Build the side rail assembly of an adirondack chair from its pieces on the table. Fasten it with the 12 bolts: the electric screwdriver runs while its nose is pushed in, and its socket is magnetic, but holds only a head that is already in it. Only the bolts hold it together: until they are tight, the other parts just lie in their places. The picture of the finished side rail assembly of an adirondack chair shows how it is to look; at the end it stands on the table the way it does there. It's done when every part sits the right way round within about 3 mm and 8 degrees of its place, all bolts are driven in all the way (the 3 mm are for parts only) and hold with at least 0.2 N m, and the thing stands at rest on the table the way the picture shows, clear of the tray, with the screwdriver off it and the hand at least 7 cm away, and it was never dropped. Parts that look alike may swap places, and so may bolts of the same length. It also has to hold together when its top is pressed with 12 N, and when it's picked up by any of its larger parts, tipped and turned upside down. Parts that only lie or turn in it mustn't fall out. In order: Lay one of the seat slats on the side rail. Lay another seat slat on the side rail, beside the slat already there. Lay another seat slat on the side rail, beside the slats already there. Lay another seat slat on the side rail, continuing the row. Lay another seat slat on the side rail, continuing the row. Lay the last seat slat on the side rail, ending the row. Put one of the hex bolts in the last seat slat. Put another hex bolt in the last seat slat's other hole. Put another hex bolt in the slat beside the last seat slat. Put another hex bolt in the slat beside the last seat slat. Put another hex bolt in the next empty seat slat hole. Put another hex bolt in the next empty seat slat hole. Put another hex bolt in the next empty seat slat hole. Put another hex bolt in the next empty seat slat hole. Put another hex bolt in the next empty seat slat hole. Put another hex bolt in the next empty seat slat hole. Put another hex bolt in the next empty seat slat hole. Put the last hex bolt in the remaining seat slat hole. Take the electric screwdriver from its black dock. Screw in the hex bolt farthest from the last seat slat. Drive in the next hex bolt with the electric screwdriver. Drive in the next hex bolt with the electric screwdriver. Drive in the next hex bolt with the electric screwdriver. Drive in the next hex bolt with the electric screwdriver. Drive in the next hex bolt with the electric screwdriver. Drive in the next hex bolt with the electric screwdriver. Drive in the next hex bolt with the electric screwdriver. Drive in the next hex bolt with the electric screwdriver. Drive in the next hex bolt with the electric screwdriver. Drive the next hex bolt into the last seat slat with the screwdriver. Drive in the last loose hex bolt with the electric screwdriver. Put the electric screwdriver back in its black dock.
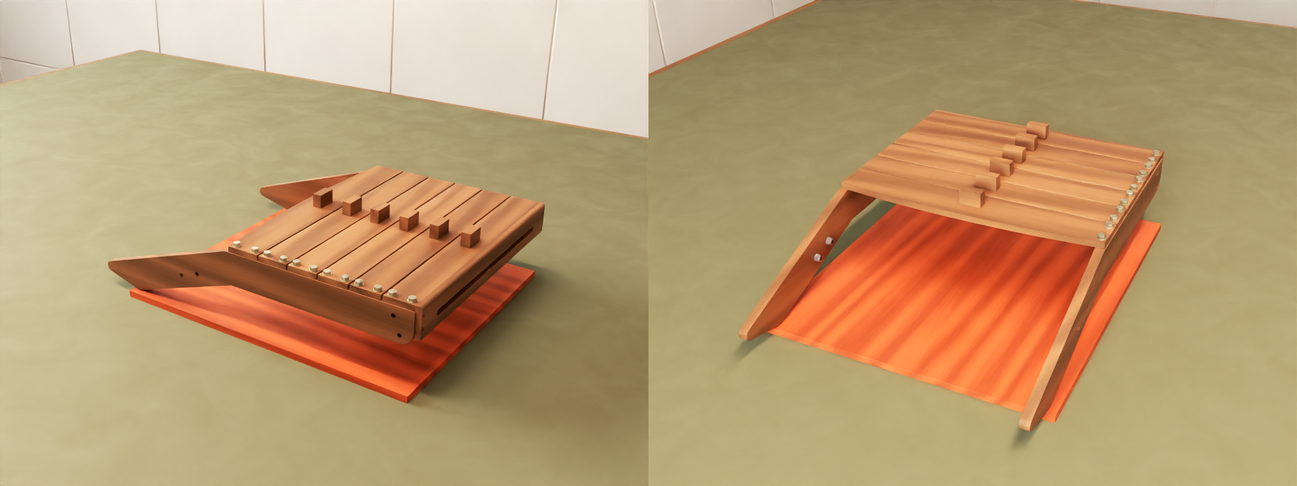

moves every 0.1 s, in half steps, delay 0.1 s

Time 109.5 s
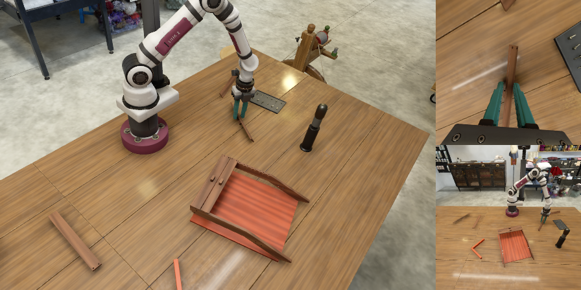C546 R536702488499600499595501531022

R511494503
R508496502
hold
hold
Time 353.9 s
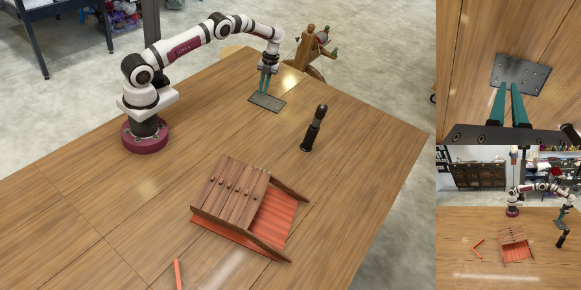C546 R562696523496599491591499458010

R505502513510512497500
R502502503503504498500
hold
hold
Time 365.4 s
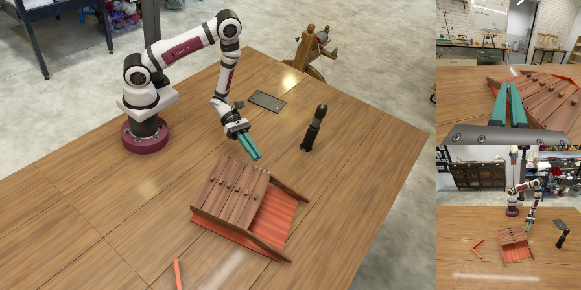C546 R545679414550519415414499449006

R490508487
R494508494
R499508498
R500508500
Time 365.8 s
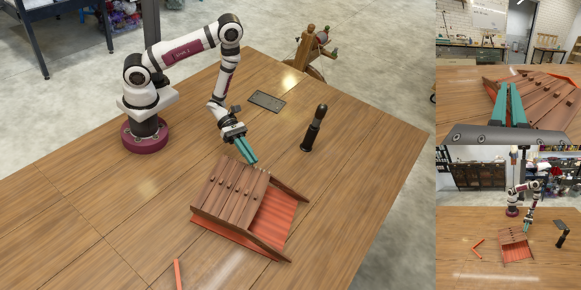C546 R542681410550518415414499449006

R500506500
R500506500
R500506500
hold
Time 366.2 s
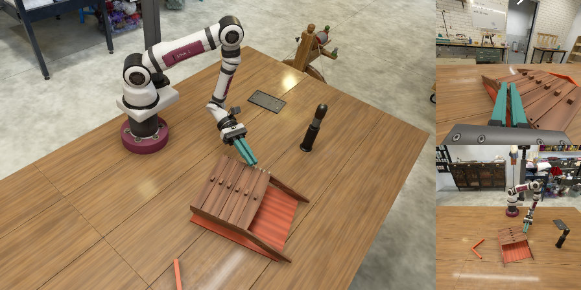C546 R542682410549518415414499450006

hold
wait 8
R500502500
R500504500
R500504500
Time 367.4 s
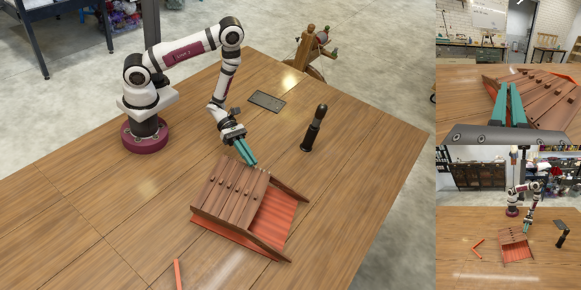C546 R542683410549518415414499450006

R500504500
R500504500
R500504500
hold
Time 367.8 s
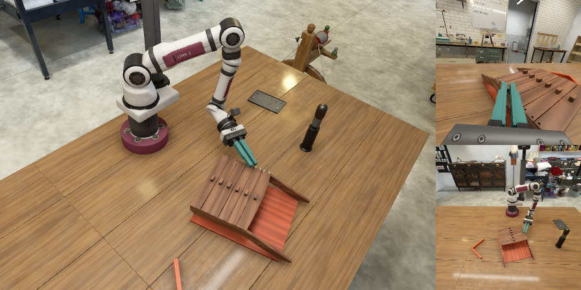C546 R542684410549518415414499450006

hold
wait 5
R500502500501500502515
R500502500501500502504
R500502500500500500500
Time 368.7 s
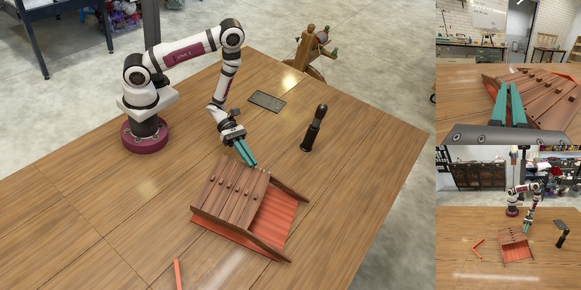C546 R542684410549519415414498450006

hold
hold
hold
hold
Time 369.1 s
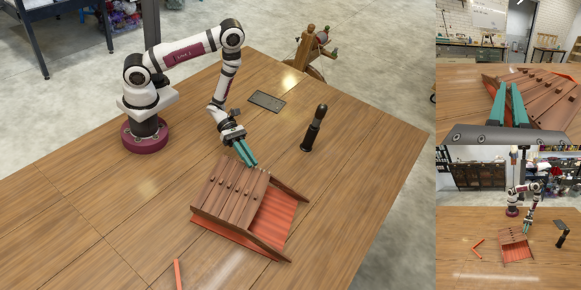C546 R542684410549518415414498450010

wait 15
R499498503
R497496506
R496490514502502496500
R497484523504506491500
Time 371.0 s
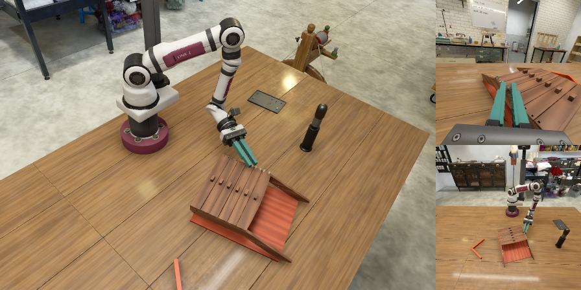C546 R542684410549519415414498450010

R501484534508512482500
R506488547513520470500
R511494560517528456500
R518504568522534446500
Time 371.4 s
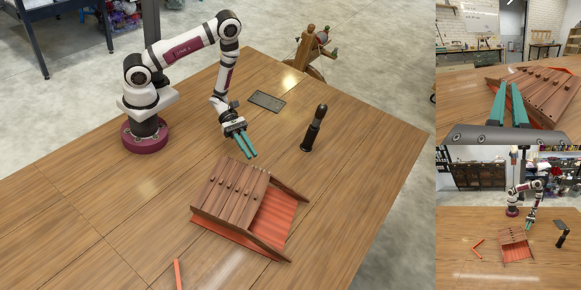C546 R542681416545518413411510456010

R521510569526538440500
R523512570526540437500
R523514570526540437500
R523514570526540437500
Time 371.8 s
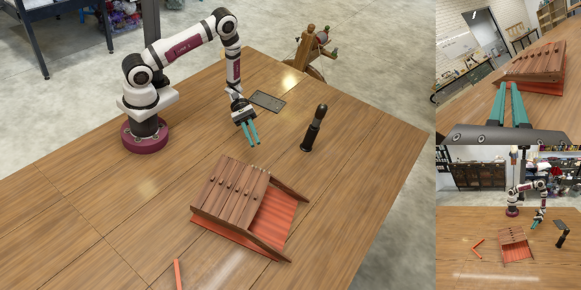C546 R546681432526518405418557489010

R523514570525540438500
R523512570525540438500
R522512568526540440500
R524512567526540440500
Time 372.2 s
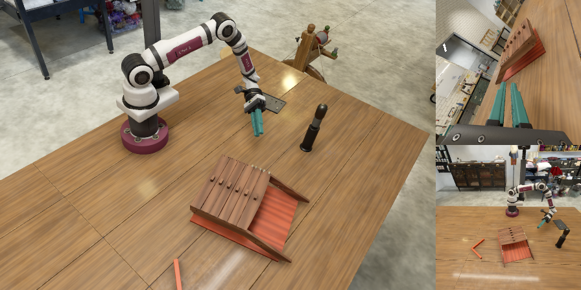C546 R551684448507528404455587522010

R525512569526542440500
R523510570526544440500
R522512568527546441500
R523512565527548443500
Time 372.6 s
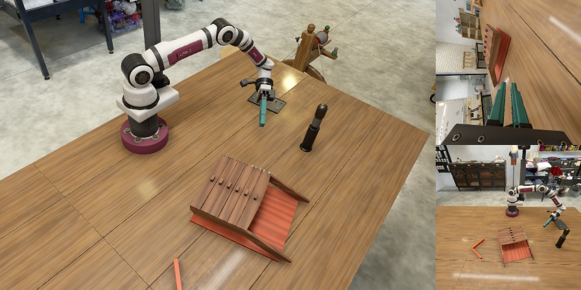C546 R555686463494545411507589545010

R524512567528550445500
R526512570527552446500
R524514571529554449500
R524514571531554450500
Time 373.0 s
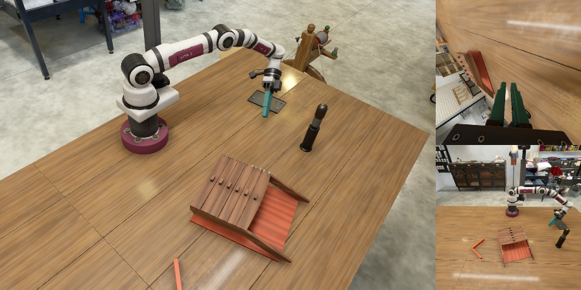C546 R560689478486566426558566548010

R523512570532556454500
R526512570534558458500
R527512572536558461500
R527512572538560462500
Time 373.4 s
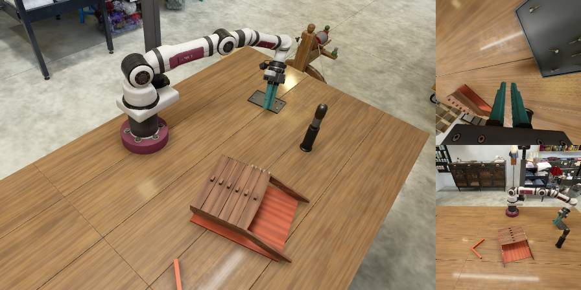C546 R564692493486585450591531527010

R528512574540562466500
R529512576543562471500
R527510568542556476500
R524508558538550481500
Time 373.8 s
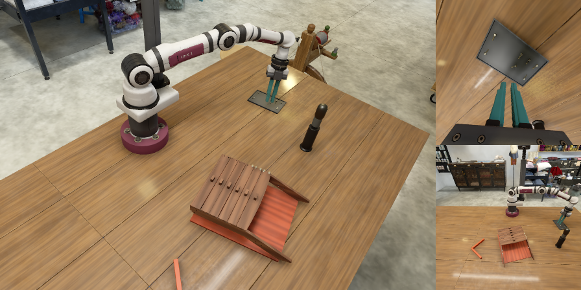C546 R569695510493598481599504488010

R518506545530540488500
R514504529521526493500
R508504514513514495500
hold
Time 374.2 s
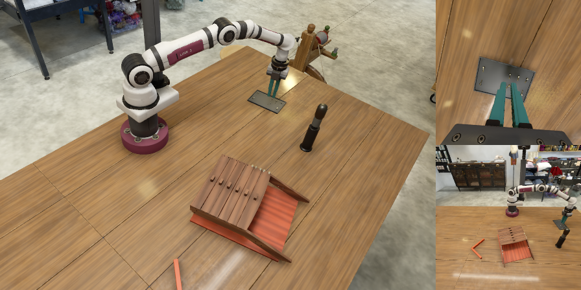C546 R572696520501600503592501460010

R502500499
hold
hold
hold
hold
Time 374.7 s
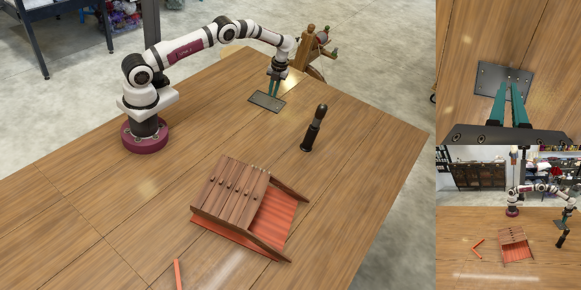C546 R573696521502600506591501458010

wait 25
R501502502
R504508507
R508516514500502500500
R511524519500504500500
R510528517500504500500
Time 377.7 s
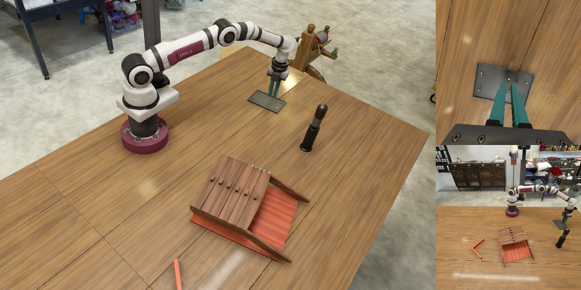C546 R574698522502600506591501458010

R507524512
R504518507
R504512502
R503506501
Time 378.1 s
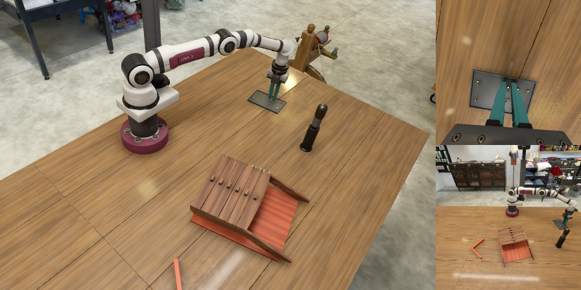C546 R575703525502600505590501456010

hold
hold
hold
R500502500500500500490
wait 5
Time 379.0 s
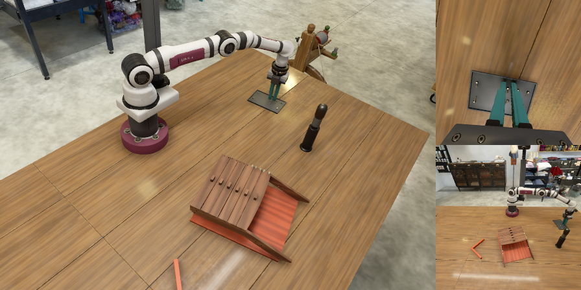C546 R575704525502600505590501456010

hold
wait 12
R500500500
R499496498
R499490494498498501500
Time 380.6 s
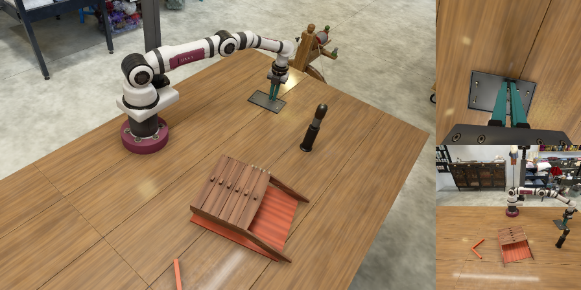C546 R575704525502600505590501456006

R495484482494492501500
R489484465488484502500
R481486442479472507500
R474488423472462511500
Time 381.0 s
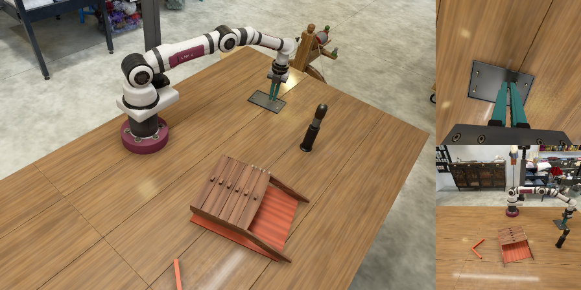C546 R574701521501600501592499462006

R470492407467456514500
R468496399464452518500
R465500398463450523500
R463502399464450525500
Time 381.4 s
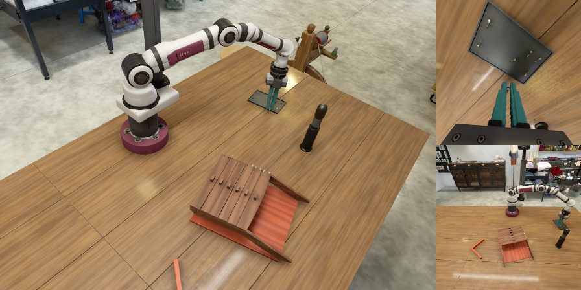C546 R569699502495598479600504492006

R463500399464448530500
R465496398465446531500
R465492398465446536500
R465488398465446540500
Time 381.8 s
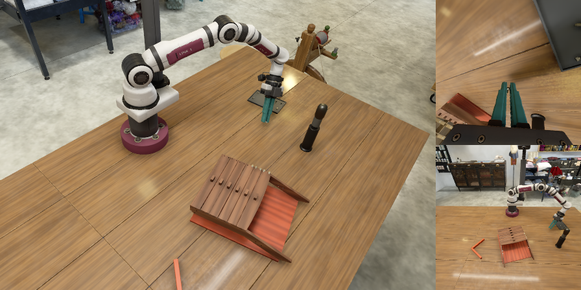C546 R560699478490586450590529531006

R466486400466446545500
R468480403467446547500
R472476410469448550500
R475474415468450553500
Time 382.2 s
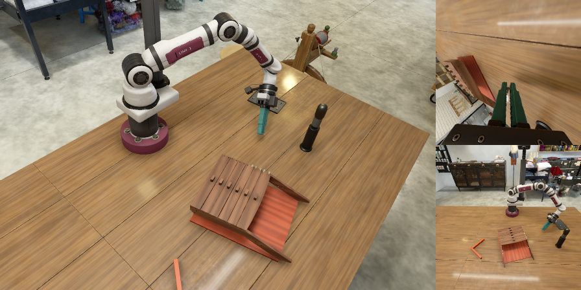C546 R554695457490568427558564551006

R478472421469450554500
R481470426470452556500
R483468434469454559500
R486468439469454559500
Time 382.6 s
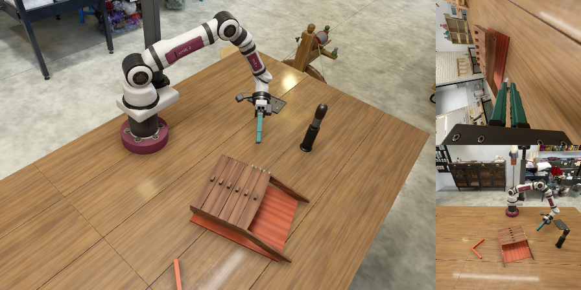C546 R550689440496547412507588547006

R489468444470456561500
R490470450470458561500
R494470457471460562500
R495472464471462562500
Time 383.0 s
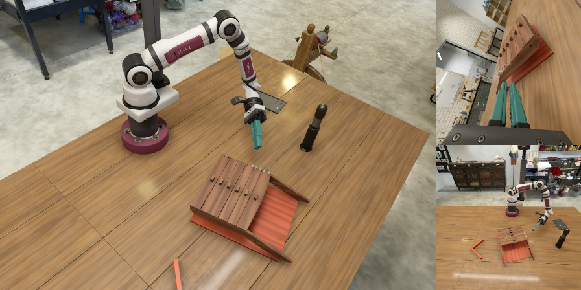C546 R548683429510529405455587521006

R496476468469462563500
R497480474469462563500
R497482479471464562500
R497486483470464561500
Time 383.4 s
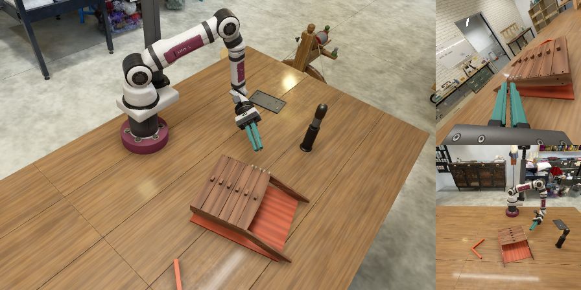C546 R547678423527516405418556487006

R498490488469466559500
R498496492472468555500
R498502497478474547500
R496506498483480535500
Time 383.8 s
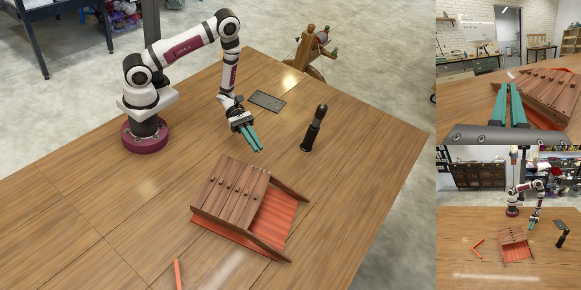C546 R546677421544512411411512457006

R497508499489488520500
R500508500494496510500
R500504500
hold
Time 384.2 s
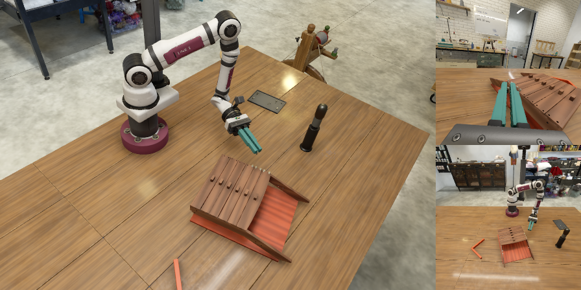C546 R546679421549512414413496450006

R500500500500498500500
hold
hold
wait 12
R497500495
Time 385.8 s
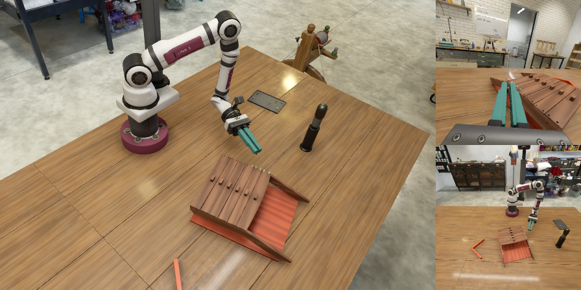C546 R546679421550512414414496449006

R492500491
R486502483
R480502477
R475502473
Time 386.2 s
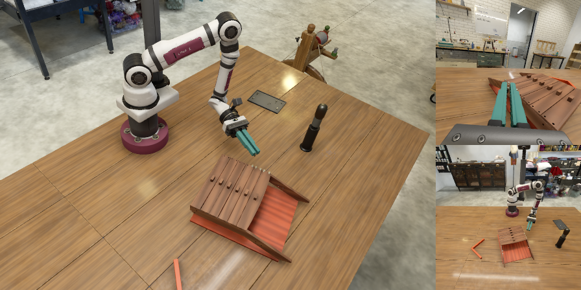C546 R544679418550512414414496449006

R474502471500502500500
R479504475
R487506485
R492506491
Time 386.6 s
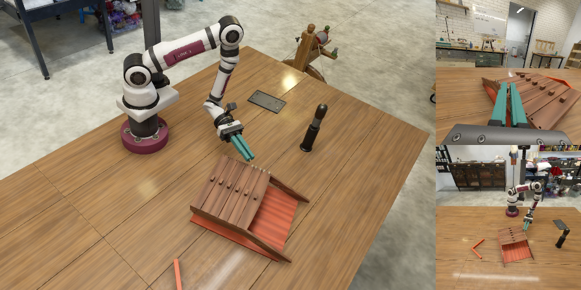C546 R539680412550512414414496450006

R498508497
R500508500
R500508500
R500506500
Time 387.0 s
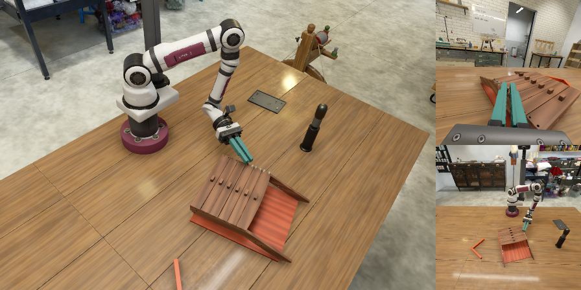C546 R538681412549512414414496450006

R500506500
hold
R500504500
hold
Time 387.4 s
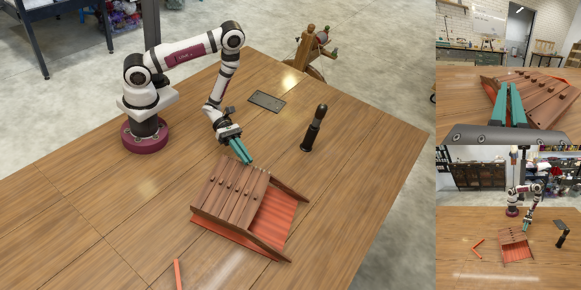C546 R538683412549512414414496450006

hold
hold
hold
hold
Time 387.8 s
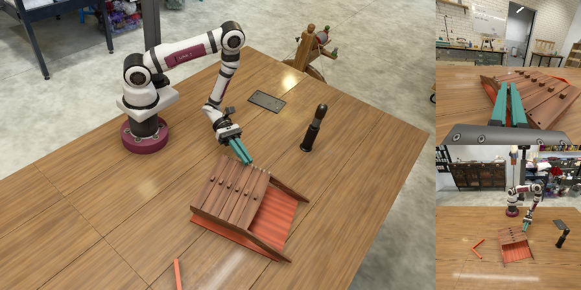C546 R538683412549512414414496450006

hold
hold
hold
hold
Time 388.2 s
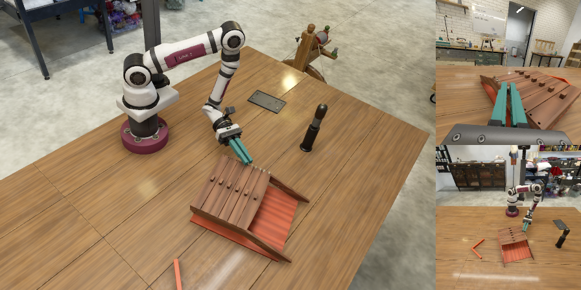C546 R538683412549512414414496450006

R500502500
R500504500
R500504500
R500504500
hold
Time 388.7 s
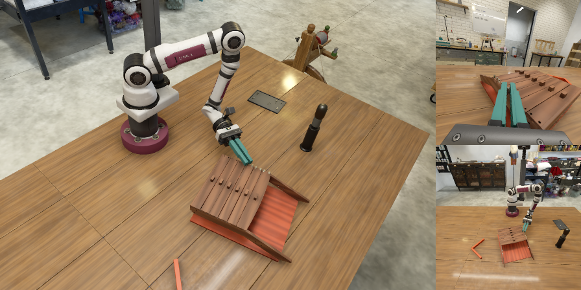C546 R538683412549512414414496450006

hold
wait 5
R500502500500500500515
R500502500500500500504
hold
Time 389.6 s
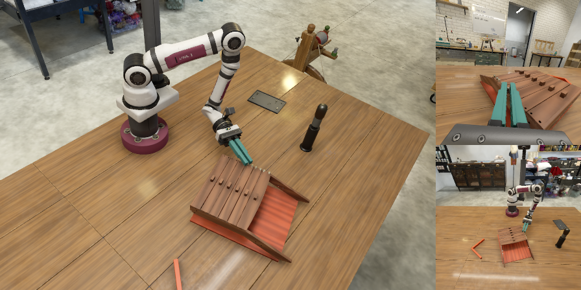C546 R538684412549512414414496450011

hold
hold
hold
hold
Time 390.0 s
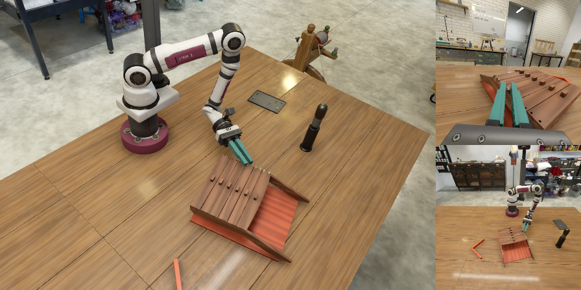C546 R538684412549512414414496450010

hold
hold
hold
hold
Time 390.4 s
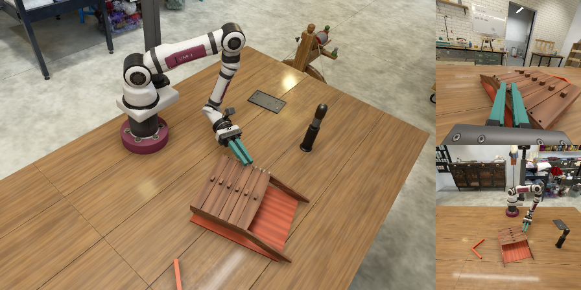C546 R538684412549512414414496450010

hold
hold
hold
hold
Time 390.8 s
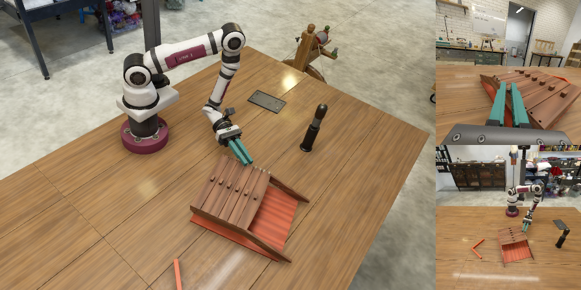C546 R538684412549512414414496450010

hold
hold
hold
hold
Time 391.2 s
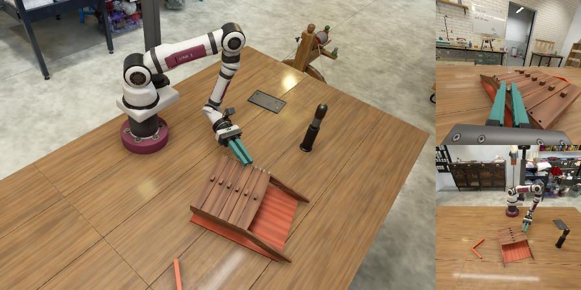C546 R538684412549512414414496450010

hold
hold
hold
R499498503
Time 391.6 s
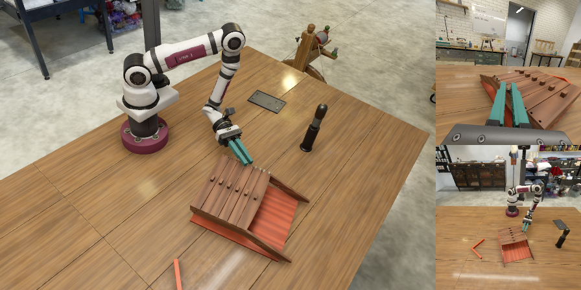C546 R538684412549512414414496450010

R497494506
R494488515502502496500
R495484524506506490500
R500484537510512476500
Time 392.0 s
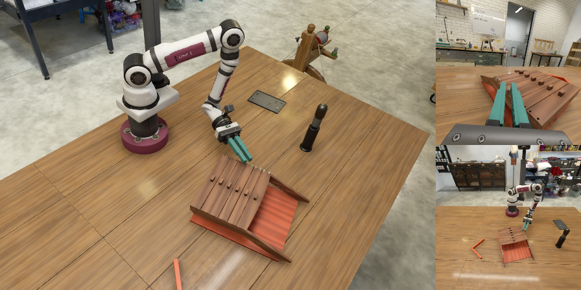C546 R537682414549512413413499451010

R508486546515520462500
R512496553522526449500
R517504559526532437500
R521510562528534431500
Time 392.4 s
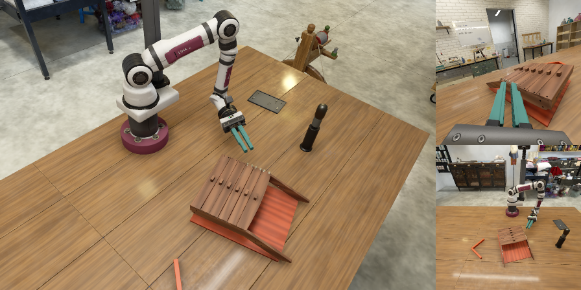C546 R539680424538510408411533467010

R523512561528534431500
R522512559525534431500
R520512560525534431500
R520512560525534431500
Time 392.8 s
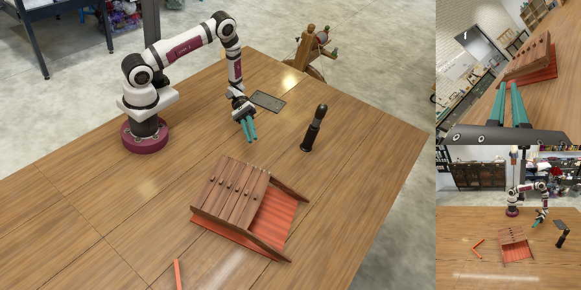C546 R544681436521513403432573495010

R520512560523536432500
R520512560523538432500
R522510559523538432500
R522510559522540433500
